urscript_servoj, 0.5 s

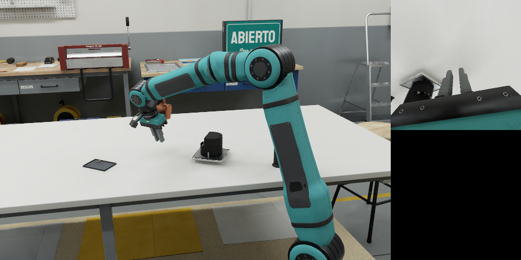R joints -44 13 96 -22 72 96, 632 437 94, 25 -26 -93, 70 71 -1, 16. Camera -814 509 607, 94 -15 -32, -16 -99 -2
servoj([-0.7633, 0.2316, 1.6821, -0.3836, 1.2513, 1.6712])
rq_move(219)

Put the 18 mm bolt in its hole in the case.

servoj([-0.7914, 0.2714, 1.6428, -0.2824, 1.1284, 1.2624])
